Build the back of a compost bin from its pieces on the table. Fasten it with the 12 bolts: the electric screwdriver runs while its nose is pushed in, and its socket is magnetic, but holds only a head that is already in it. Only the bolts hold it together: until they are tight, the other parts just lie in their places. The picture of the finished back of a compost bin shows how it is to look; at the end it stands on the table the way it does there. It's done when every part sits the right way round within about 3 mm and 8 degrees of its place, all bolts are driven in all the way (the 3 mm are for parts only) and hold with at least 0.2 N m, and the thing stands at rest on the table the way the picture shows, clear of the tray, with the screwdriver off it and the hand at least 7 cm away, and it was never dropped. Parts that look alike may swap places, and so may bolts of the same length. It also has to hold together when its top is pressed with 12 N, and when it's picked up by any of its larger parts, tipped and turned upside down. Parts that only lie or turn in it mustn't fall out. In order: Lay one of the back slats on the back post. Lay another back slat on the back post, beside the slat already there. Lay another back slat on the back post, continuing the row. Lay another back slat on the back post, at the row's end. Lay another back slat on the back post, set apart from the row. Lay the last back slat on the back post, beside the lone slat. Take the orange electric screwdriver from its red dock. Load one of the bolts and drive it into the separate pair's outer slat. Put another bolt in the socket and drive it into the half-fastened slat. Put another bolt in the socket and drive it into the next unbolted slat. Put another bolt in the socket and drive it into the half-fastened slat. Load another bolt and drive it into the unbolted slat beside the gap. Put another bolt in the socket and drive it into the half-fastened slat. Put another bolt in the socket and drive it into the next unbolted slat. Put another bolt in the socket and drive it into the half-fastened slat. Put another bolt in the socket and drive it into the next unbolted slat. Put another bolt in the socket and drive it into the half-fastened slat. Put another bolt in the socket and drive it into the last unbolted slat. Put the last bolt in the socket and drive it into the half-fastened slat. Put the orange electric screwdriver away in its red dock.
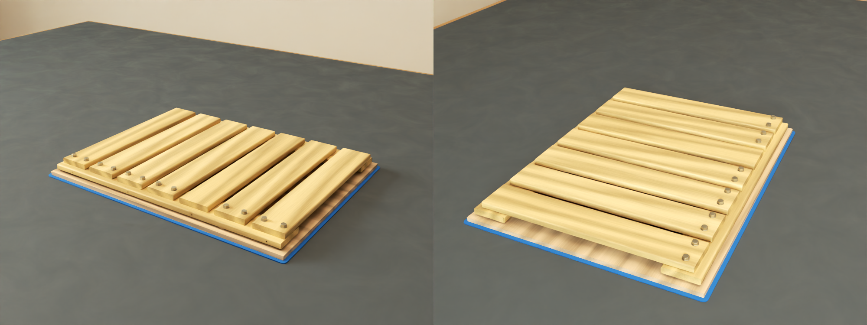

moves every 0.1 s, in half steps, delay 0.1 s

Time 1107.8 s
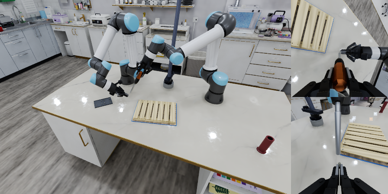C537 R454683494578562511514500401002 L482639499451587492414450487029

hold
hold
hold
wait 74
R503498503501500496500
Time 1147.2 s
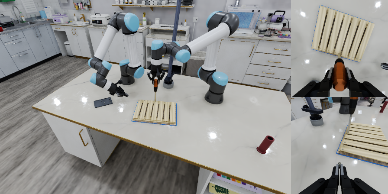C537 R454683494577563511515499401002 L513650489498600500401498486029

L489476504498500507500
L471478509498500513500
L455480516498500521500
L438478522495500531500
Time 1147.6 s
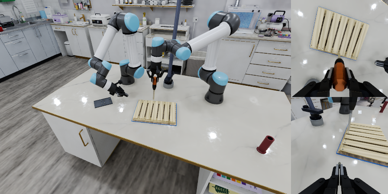C537 R454683494577563511515499401002 L509645491491600498401491486029

L427474528494500540500
L421472529494500542500
L421472527494500540500
L431482522496500533500
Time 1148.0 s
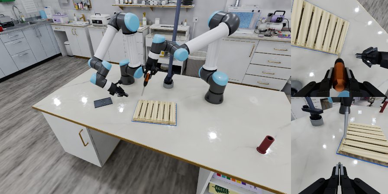C537 R454683494577563511515499401002 L493640496465593494408464487029

L448494515498500526500
L466502507499500517500
L482504504499500509500
L492502501
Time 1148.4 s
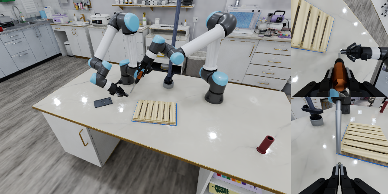C537 R454683494577563511515499401002 L483639499451587492414450487029

hold
hold
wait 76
R503498501502502493500
R505494503503502489500
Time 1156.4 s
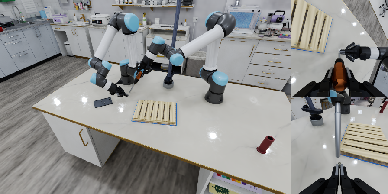C537 R454683494578562511514499401002 L482639499450586492415449488029

R506494505503500482500
R508492506503500478500
R508494504505500482500
R503494503503500489500
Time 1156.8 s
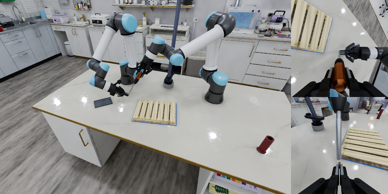C537 R456681495585551512514500401002 L482639499450586492415449488029

hold
R501498502
R504496501
R504494501
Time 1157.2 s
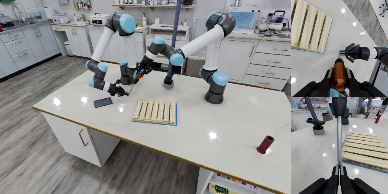C537 R456681496587548512514500401002 L482639499450586492415449488029

R504494499
R504498499 L500500500
R504500501
hold
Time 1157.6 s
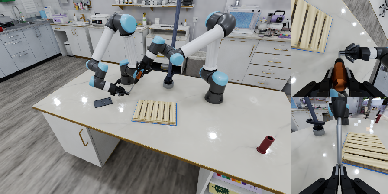C537 R457680495587548512514500401002 L482639499450586492414450488029

R503498501500500506500
R502496499499500515500
R502494499497500522500
R501494502497500522500
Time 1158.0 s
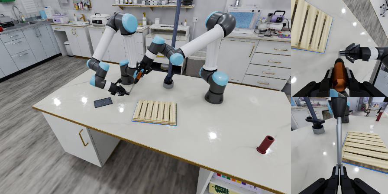C537 R457680495583555512514501401002 L482639499451587492414450488029

R503492501498500513500
R504490501
R506490500
R509490501500500500500
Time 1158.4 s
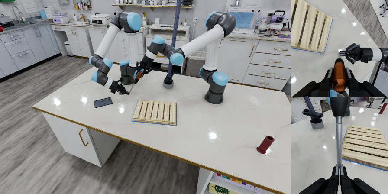C537 R457678496577562511514500401002 L483639499450586492414450488029

hold
hold
R500500500
R498502501
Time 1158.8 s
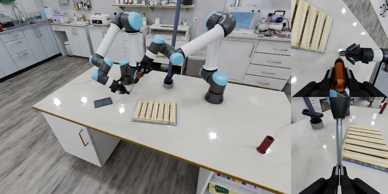C537 R458678496577563511514500401002 L483639499451587492414450487029

R498502501
hold
hold
hold
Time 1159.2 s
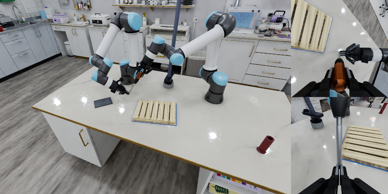C537 R457678496577563511514500401002 L482639499450586492415449488029

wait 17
R500500500
R500504500499500498514
R500502500499500498504
hold
R500500500
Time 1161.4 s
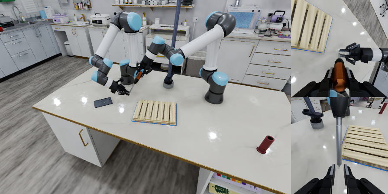C537 R457679496577562511514500401011 L482640499450586492415450488029

R498500501500500500497
R494496500
R487492498
R478484497503500501500 L504494501
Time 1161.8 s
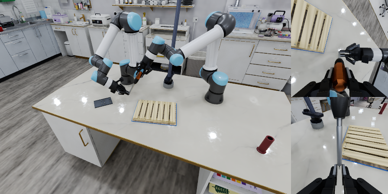C537 R456678496577562511514500401011 L482639499449586492415449488029

R467482496506504505500 L509490503
R461490498510510512500 L517486501500500494500
R456502501516518518504 L520484498500500494500
R442512504524528528500 L529494493501500489500
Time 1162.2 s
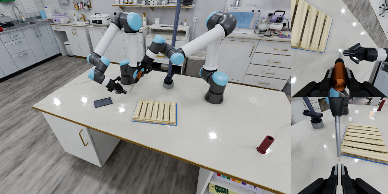C537 R449676495574567510508507401006 L484637499451587492414450488029

R427518507531536536500 L540502487503500484500
R417520510533546544500 L557508480503500476500
R411524511532554548500 L572514475505500469500
R406524509528560550500 L582514474506500465500
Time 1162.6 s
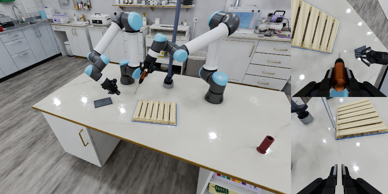C537 R433680497556583507473526407010 L495639496464593494408463487029

R406522507525564551500 L584514473505500463500
R406524507520566550500 L578512475504500465500
R410524508513564548500 L565516479503500470500
R414522506508560544500 L549520482503500476500
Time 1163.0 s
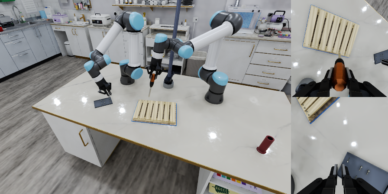C537 R412685498527596503426523437010 L512642490488599498402488486029

R426520505503552537500 L532522488503500482500
R445524505501540529500 L517518493
R464524505498526521500 L507510496
R480520504498514513500 L502504499499500498500
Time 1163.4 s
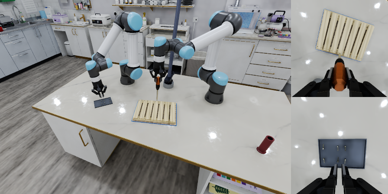C537 R398690500504600500405504468010 L518646488498600499401498486029

R492514501500506506500
hold
hold
R500500500
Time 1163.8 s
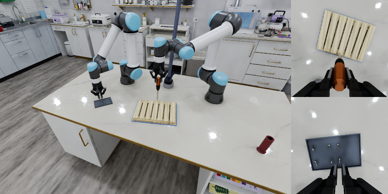C537 R396692500500600500404500472010 L518647488499600499401499486029

hold
hold
hold
hold
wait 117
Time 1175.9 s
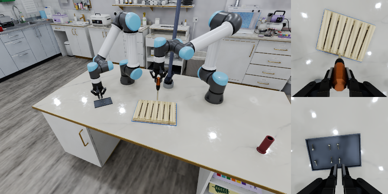C537 R396692500500600500404500472010 L518647488499600499401499486029

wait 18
R500502500
R500506500
R499510498500498500500 L502500499
R499514498 L504504501
R499516498500496500500 L504508501
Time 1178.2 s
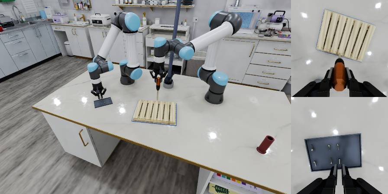C537 R396694500500600500404500471010 L518647488499600499401499486029

R500514500 L504506501
R502512499500498500500
R500510500501498502500 L500500500
R500510500
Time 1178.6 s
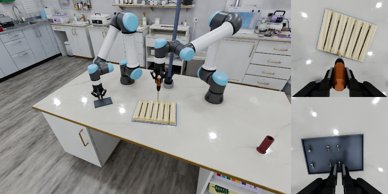C537 R396697499500600500405500469010 L519648488499600499401499486029

hold
R500502500 L501500502
hold
L500500500
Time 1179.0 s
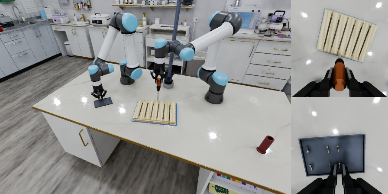C537 R396698500499600500405500469010 L519649488499600499401499486029

L499502498
L499504498
L500506500
L500506500
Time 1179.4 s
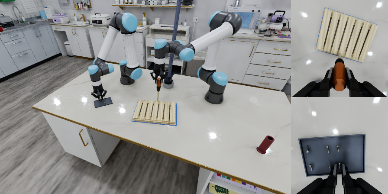C537 R396698500499600500405500469010 L519649488499600499401499486029

L500504500
L500502500
hold
hold
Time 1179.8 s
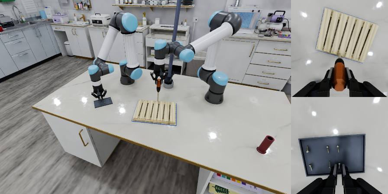C537 R396698500499600500405500469010 L519651488499600499401499486029

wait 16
R500502500 L500502500
R500504500 L500506500
L500510500
R500504500500500500495 L501512502
R500504500500500500495
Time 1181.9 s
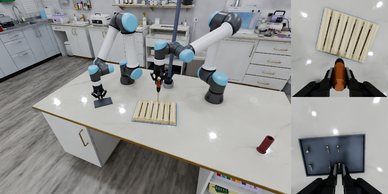C537 R396698500500600500405500469009 L519651488500600499401499486029

L500508500
hold
hold
L501508502499500503500
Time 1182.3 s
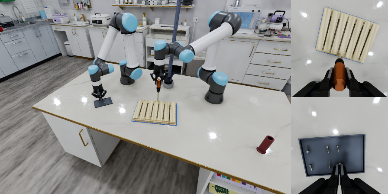C537 R396698500500600500405500469002 L519651488500600499401500486029

hold
L500506500
hold
hold
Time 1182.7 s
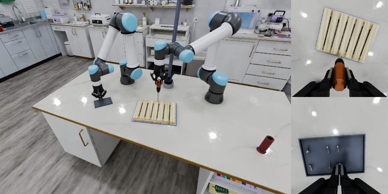C537 R396698500500600500405500469002 L519651488499600499401499486029

hold
hold
hold
hold
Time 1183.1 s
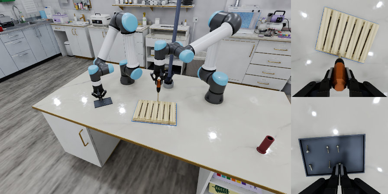C537 R396698500500600500405500469002 L519652488499600499401499486029

hold
hold
hold
hold
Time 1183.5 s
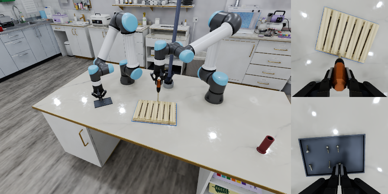C537 R396698500500600500405500469002 L519652488499600499401499486029

hold
hold
hold
hold
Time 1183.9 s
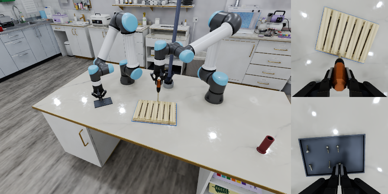C537 R396698500499600500405500469002 L519652488499600499401499486029

hold
hold
hold
hold
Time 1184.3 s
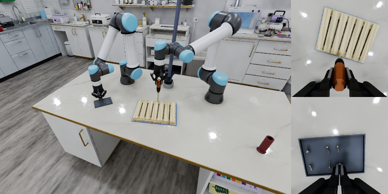C537 R396698500499600500405499469002 L519652488499600499401499486029

hold
hold
hold
hold
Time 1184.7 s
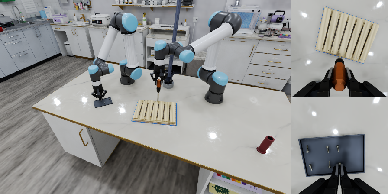C537 R396698500499600500405499469002 L519652488499600499401499486029

hold
hold
hold
hold
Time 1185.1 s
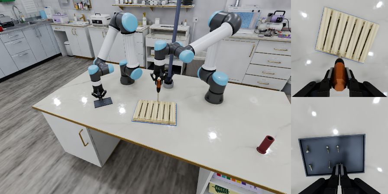C537 R396698500499600500405499469002 L519652488499600499401499486029

hold
hold
hold
hold
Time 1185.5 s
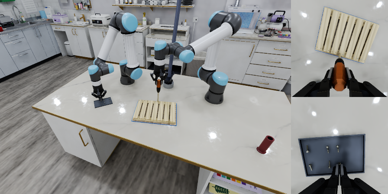C537 R396698500499600500405499469002 L519652488499600499401499486029

hold
hold
hold
hold
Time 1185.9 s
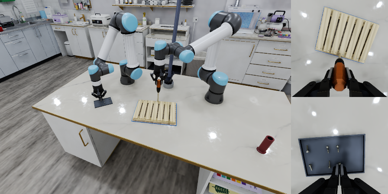C537 R396698500499600500405499469002 L519652488499600499401499486029

hold
hold
hold
hold
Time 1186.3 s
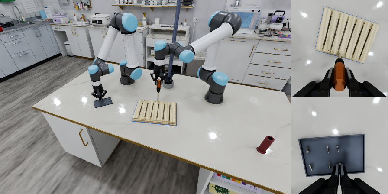C537 R396698500499600500405499469002 L519652488499600499401499486029

hold
hold
hold
hold
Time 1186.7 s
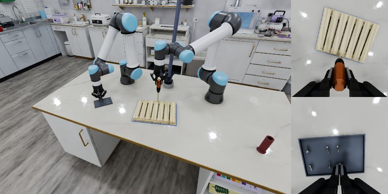C537 R396698500499600500405499469002 L519652488499600499401499486029

hold
hold
hold
R500500500
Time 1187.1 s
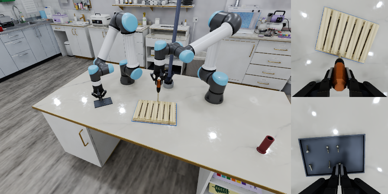C537 R396698500499600500405499469002 L519652488499600499401499486029

R500494500 L500506500
R502478499
R504464499499498498500
R512468498500490494500
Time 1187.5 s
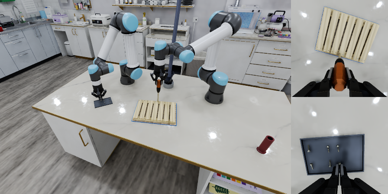C537 R396695499500600500405500469002 L519652488499600499401499486029

R525478498502482487500
R545486496502470479500
R565492494499456471500 L500506500
R582490493495446464500
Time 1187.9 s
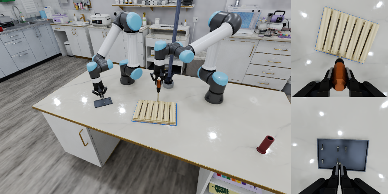C537 R404690499511599501413511452002 L519652488499600499401499486029

R591488490490440457500
R597488488487436452500
R599490487482436449500 L498506501
R598490490475440449500
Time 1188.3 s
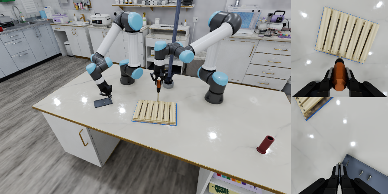C537 R424688497540591506450527418002 L519652488499600499401499486029

R597490494469442449500
R592492494467448450500
R581492491469456455500
R565490494471468463500
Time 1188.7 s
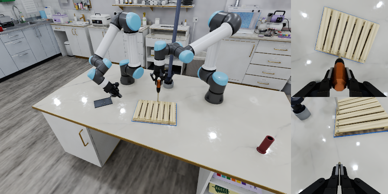C537 R444686495566574510497516401002 L519652488500600499401499486029

R550488499478478471500 L500506500
R532490500486486481500
R516492499493494490500
R506496498 L500504500
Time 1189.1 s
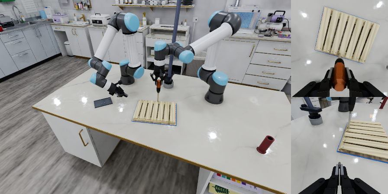C537 R454684495577563511514500401002 L519652488499600499401499486029

R502498499499500498500
hold
hold
hold
